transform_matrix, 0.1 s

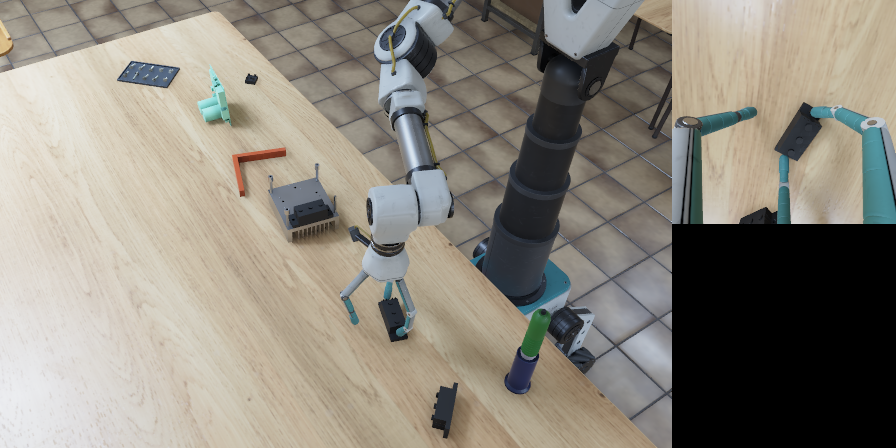R 562 141 27, 0 0 -100, -94 33 1, 87, tips 0 -50 199, 43 25 199, -43 25 200. Base. Camera 1092 786 1141, -38 -58 -72, -84 54 1
matrix: -0.329 -0.944 -0.004 0.562 -0.944 0.329 0.003 0.141 -0.002 0.005 -1.000 0.027; gripper: 0.087; thumb: 0.000 -0.050 0.199; index: 0.043 0.025 0.199; middle: -0.043 0.025 0.200
base: 0.000 0.000 0.000

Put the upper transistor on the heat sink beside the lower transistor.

matrix: -0.329 -0.944 -0.005 0.561 -0.944 0.329 0.003 0.141 -0.001 0.005 -1.000 0.027; gripper: 0.084; thumb: 0.000 -0.048 0.199; index: 0.041 0.024 0.199; middle: -0.041 0.024 0.200
